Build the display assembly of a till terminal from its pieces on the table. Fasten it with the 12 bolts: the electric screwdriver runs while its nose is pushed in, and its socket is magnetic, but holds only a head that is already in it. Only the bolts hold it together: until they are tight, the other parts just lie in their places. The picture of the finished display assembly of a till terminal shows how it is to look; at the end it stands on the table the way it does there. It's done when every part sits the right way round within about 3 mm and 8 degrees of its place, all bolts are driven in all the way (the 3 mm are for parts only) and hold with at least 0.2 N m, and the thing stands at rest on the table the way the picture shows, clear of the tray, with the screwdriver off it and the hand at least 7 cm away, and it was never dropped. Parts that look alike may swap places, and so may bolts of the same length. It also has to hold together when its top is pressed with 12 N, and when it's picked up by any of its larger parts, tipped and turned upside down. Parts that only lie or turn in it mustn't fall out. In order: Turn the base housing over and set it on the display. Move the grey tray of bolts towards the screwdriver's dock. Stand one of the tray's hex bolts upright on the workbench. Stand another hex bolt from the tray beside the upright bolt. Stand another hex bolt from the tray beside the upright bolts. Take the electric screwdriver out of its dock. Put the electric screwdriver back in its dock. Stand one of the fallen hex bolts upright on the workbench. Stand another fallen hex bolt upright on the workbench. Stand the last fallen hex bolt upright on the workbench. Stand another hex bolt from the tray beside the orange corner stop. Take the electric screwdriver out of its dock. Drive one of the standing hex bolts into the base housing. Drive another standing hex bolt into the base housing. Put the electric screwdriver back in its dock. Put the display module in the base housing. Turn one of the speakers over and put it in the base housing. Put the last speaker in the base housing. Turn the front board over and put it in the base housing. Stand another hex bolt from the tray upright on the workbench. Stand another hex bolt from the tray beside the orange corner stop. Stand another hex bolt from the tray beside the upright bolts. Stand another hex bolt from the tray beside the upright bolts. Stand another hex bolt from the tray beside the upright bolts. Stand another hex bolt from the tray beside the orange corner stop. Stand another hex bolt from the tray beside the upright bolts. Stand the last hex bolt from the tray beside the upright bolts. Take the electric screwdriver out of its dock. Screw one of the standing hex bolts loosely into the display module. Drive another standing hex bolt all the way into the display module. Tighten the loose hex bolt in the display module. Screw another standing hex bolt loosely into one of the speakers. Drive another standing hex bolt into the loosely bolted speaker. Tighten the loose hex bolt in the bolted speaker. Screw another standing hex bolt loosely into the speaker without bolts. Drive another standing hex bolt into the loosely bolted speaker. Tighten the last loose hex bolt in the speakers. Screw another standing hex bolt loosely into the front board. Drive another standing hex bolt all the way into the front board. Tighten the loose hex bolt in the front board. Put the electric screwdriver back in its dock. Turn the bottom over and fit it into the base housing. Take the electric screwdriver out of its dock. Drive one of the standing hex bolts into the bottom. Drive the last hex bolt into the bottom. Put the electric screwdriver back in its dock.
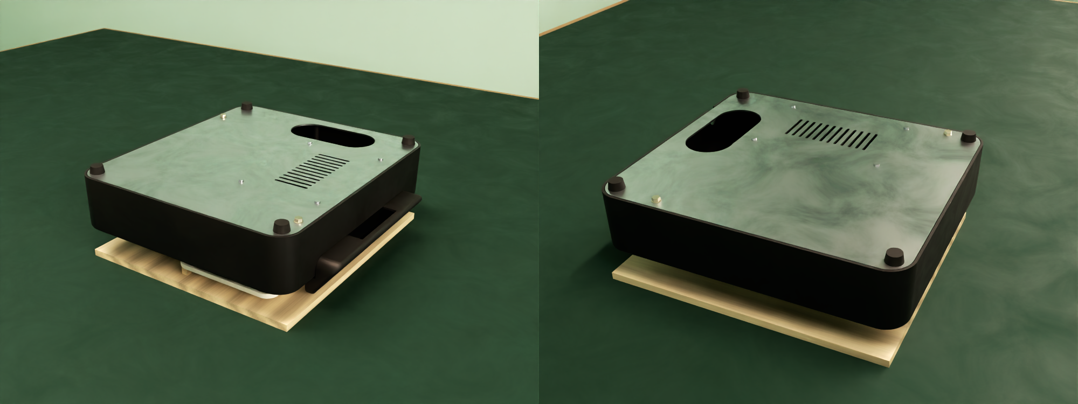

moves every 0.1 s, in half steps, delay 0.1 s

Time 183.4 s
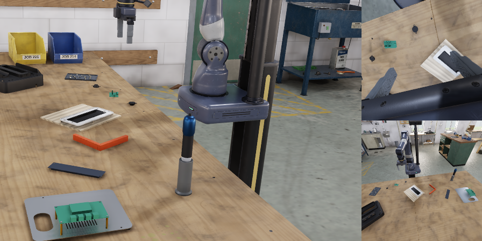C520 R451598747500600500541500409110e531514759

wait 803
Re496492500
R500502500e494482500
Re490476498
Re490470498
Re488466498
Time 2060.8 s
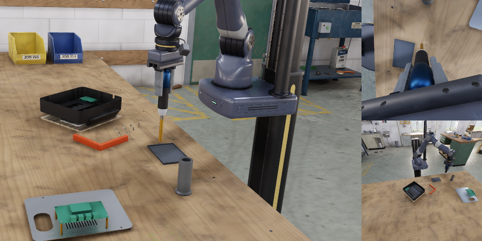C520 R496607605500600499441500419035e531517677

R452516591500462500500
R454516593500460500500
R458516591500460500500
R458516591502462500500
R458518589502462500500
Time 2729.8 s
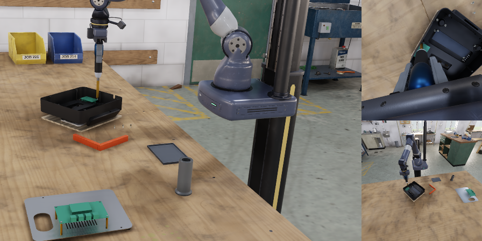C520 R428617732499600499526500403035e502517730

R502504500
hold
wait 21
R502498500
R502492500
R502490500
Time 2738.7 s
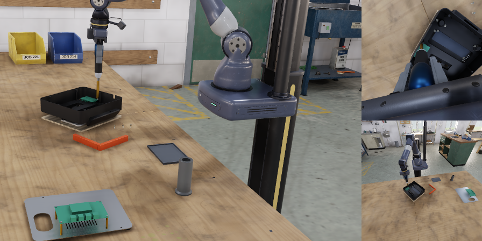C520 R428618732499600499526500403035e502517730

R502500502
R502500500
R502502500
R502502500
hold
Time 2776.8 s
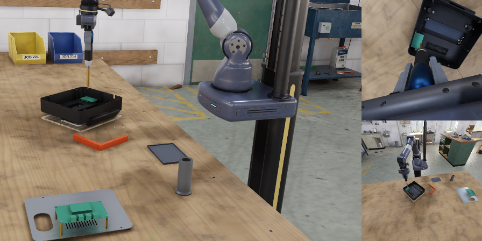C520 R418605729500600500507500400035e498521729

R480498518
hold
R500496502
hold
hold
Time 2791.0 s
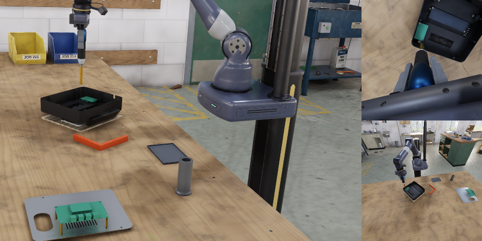C520 R412605733499600500507500400035e494525731

R504520498
R504534496
R504544496
R504536498
R504522500
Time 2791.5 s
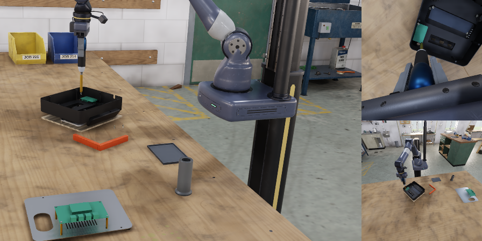C520 R412613732499600500507500400035e492527730

R504506500
hold
R502496500
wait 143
R502498502
R502500502
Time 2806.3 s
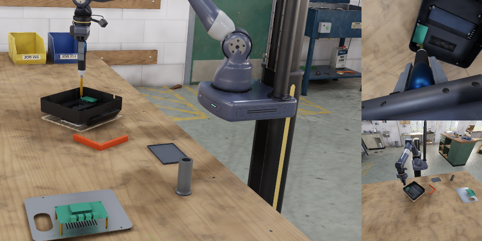C520 R412616732499600500507500400035e492528730

R500502500
R502502500
R502502500
hold
hold
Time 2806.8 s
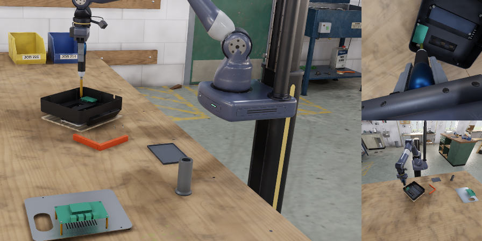C520 R412618732499600500507500400035e491528730

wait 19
R502498500
R502500500
R504502500
R504502500
hold
hold
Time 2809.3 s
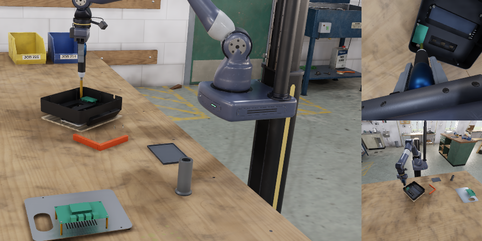C520 R412618732499600500507500400035e491528730

hold
R502500502
hold
hold
R502500500
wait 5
R502504500
R502508500
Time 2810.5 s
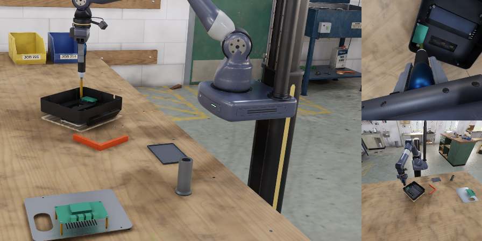C520 R412618732499600500507500400035e491528730

hold
hold
hold
hold
hold
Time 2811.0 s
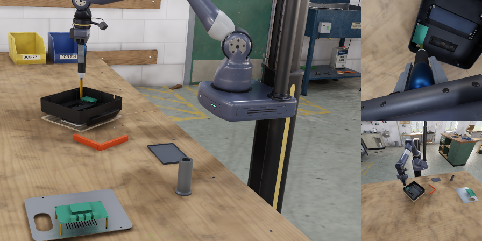C520 R412619732499600500507500400035e491528730

hold
R502506500
hold
hold
hold
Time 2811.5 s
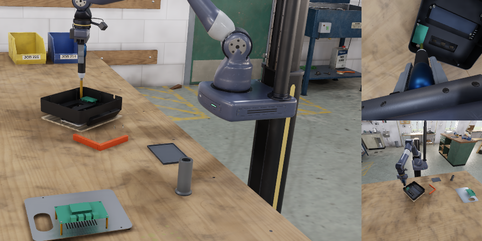C520 R412619732499600500507500400035e491528730

hold
hold
hold
hold
hold
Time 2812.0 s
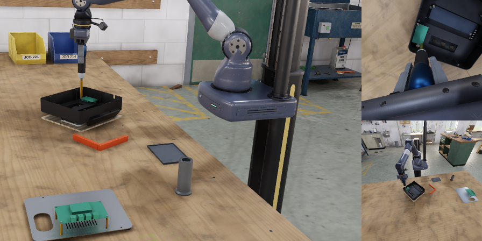C520 R412619732499600500507500400035e491528730

hold
hold
hold
hold
hold
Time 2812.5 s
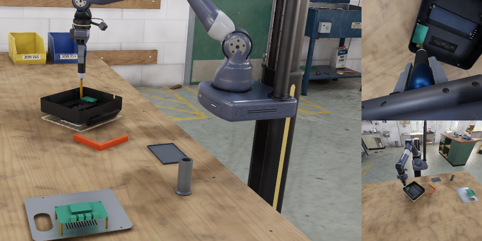C520 R412619732499600500507500400035e491529730

hold
hold
R502504500
R502506502
hold
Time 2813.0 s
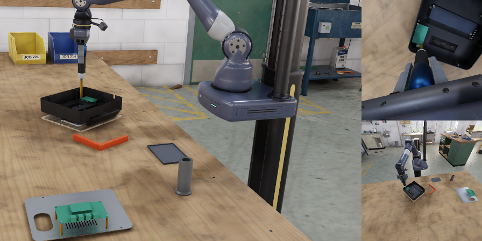C520 R412619732499600500507500400035e491529730

hold
R500506500
hold
R502506500
hold
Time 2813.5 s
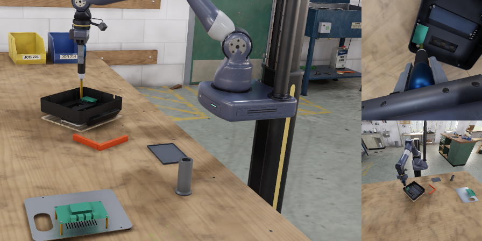C520 R412620732499600500507500400035e490529730

hold
hold
hold
R500506500
hold
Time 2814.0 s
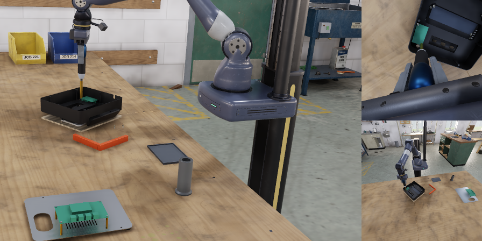C520 R412620732499600500507500400035e491529730

R502506500
hold
R502506500
hold
hold
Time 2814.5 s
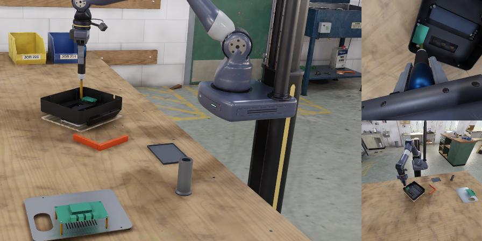C520 R412620732499600500508500400035e490529730

hold
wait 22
R502502498502500500500
R500500492506500498500
R498500484512500498500
R497502478516500498500
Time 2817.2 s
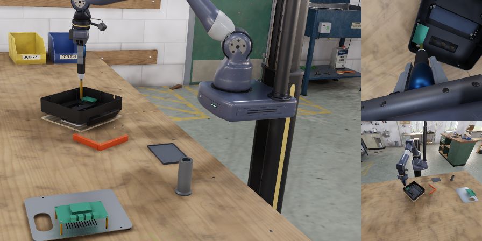C520 R412620731500600504507504400035e490529729

R497504470522500497500
R495506466524500497500
R497508466526500497500
R497510468524500499500
R499512472522500499500
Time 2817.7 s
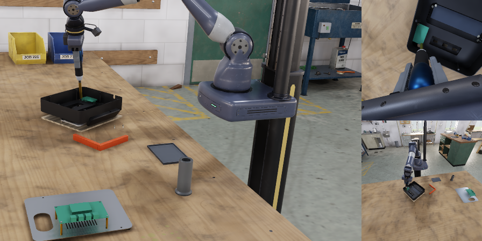C520 R411621723503596527508527404035e487534719

R499512476520500498500
R500510480514500498500
R500506486510500498500
R502498494
R502492500
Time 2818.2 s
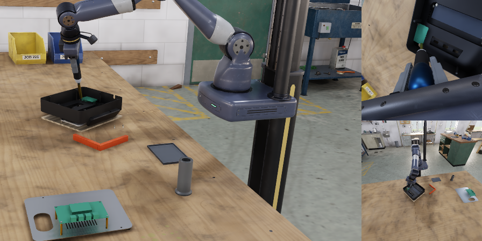C520 R410622717505590543509542410035e484540711

R502480502
R504470508496500500500
R504464518486500504500
R505462530476500503500
R505462536472500503500
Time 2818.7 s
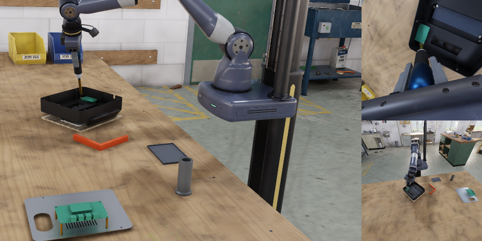C520 R410618719504593537508536407035e486536714

R505464538472500503500
R509466538472500503500
R509468536472500503500
R509470536472500503500
R507476530478500503500
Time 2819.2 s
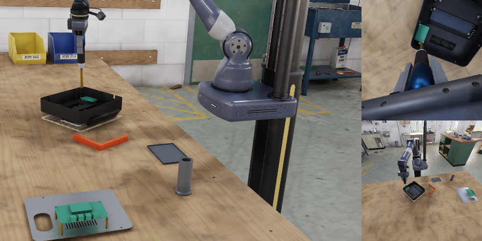C520 R412608730501600507508507401035e492527726

R506486516488500504500
hold
R502496500
hold
hold
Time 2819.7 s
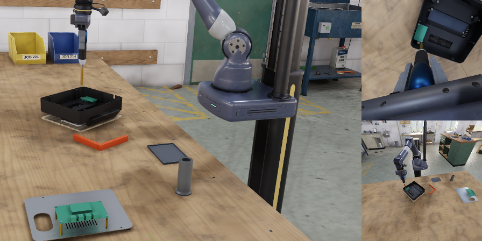C520 R413606733499600499508499400035e495524731

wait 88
R504496500500498500500
R510496500500492500500
R522498501500484500500
R536502501500470500500
R550506499500458500500
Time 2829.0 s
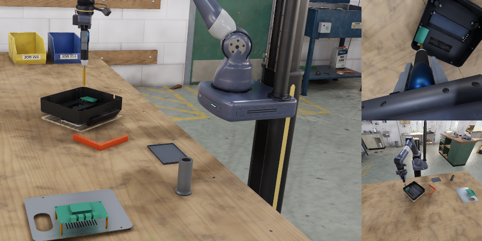C520 R416606733499600499517500401035e496523731

R558510499500454500500
R556516499500456500500
R542524499500468498500
R524530497500482498500
R510526498500492500500
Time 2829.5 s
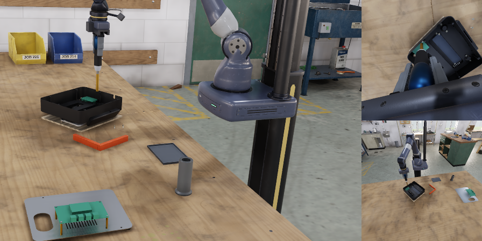C520 R428612732500600499551499414035e504516730

R504516500
R502506502
hold
hold
hold
hold
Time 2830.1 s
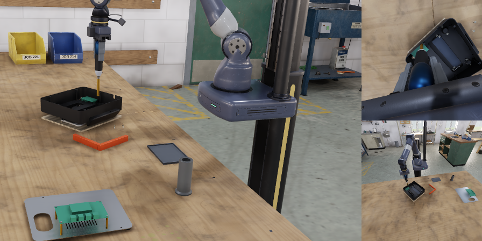C520 R429616732499600499553499415035e503517731

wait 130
R502498500
R506502500
R510506500
R508506502
R504506502
R502504502
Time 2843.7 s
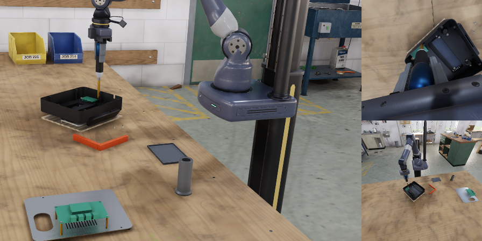C520 R430617732499600499553499415035e504517731

R502504502
R504504502
R504504502
R504506502
R502508502
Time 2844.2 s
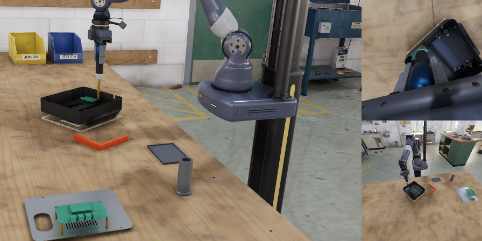C520 R429619732499600499553499415035e503517731

R502508502
R504510502
hold
R504508500
hold
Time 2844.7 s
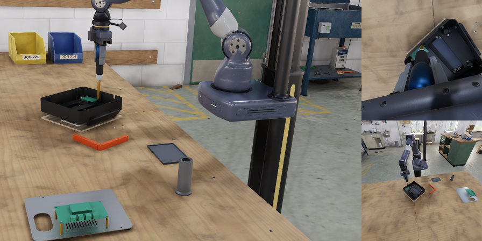C520 R430619732499600498553499415035e503517731

R502510502
hold
R504510502
R506510500
R506506502
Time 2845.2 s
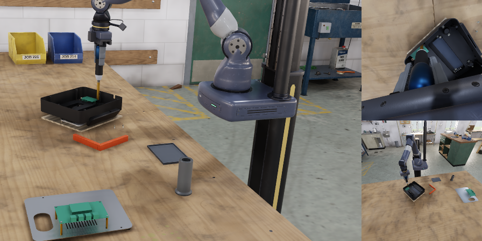C520 R429620732498600499553500415035e503518731

R504506502
hold
hold
hold
hold
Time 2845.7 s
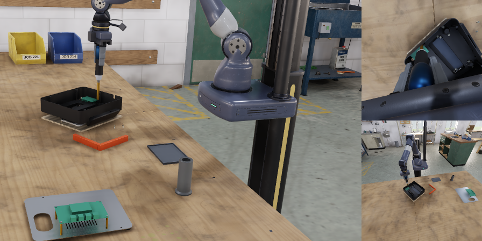C520 R429620732498600499553500415035e502518731

hold
hold
hold
hold
hold
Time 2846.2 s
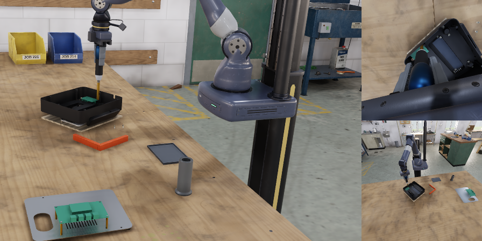C520 R429620732498600499553500415035e502518731

hold
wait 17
R502502498504500496500
R500500494506500494500
R496500488510500490500
R492498484514500486500
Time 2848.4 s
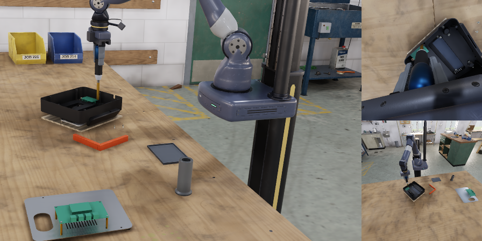C520 R429619731500600502553501415035e502518730

R486500480518500484500
R483504476518500484500
R481506474520500482500
R483508472520500484500
R483508476518500486500
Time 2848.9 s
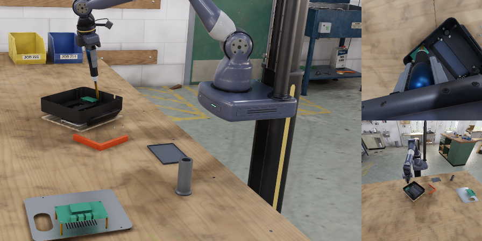C520 R424620725516597520554509416035e492527722

R485508478514500488500
R488508482512500490500
R492506486508500494500
R496498494502500498500
R498492498
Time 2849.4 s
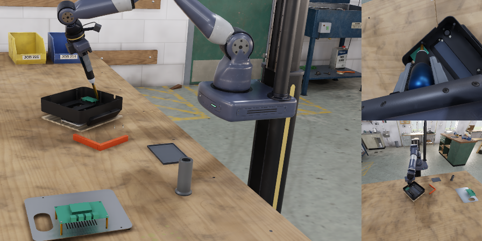C520 R420622720526591533555515418035e483540715

R500482498
R504474502498500502500
R512466512490500508500
R519464522482500514500
R523464527480500516500
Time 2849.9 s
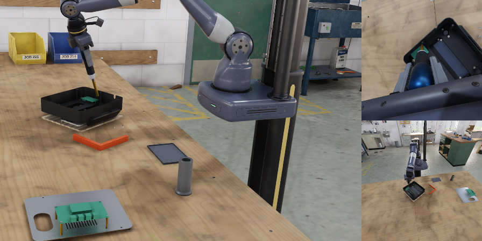C520 R422616721522594528554512417035e486535717

R521464529480500516500
R521466531480500514500
R521470531480502514500
R519472528478502515500
R519474524480500516500
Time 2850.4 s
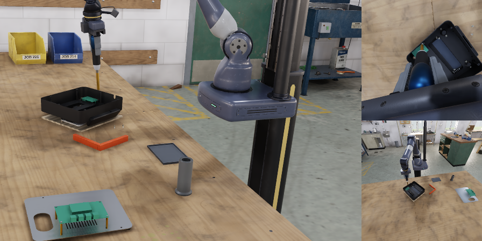C520 R427608729508599508553503415035e500520726

R514484514
hold
R500498500
hold
hold
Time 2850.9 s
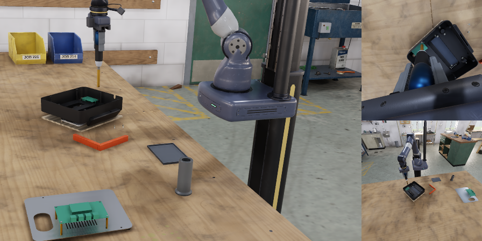C520 R429606731502600501553500415035e506515730

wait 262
R502496500
R506494494
R510492486
R521488470
R529486453498502500500
R538488433
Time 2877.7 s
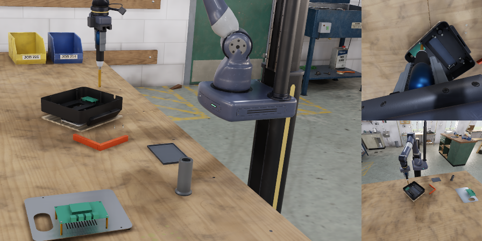C520 R431605728502600501553500415035e508514728

R542490415500502500500
R546494411500502500500
R546496413500502500500
R546494415498504500500
R546490413
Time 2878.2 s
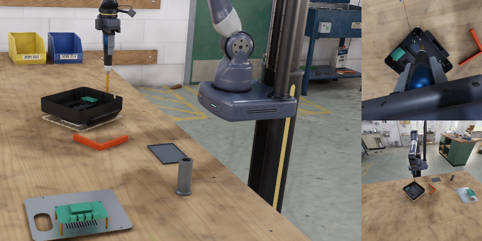C520 R442604706502600501551500414035e516509720

R548488413500502500500
R548492413500502500500
R550492415498504500500
R550490417
R548490415
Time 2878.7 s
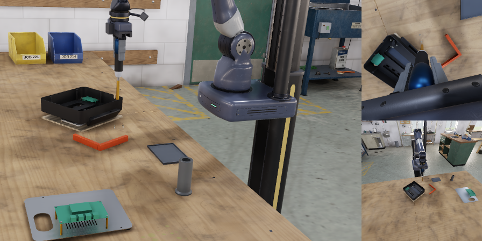C520 R455602681502600501548500412035e523507713

R546490413500502498500
R546492413500504498500
R548494417
R550494421498502500500
R550492421
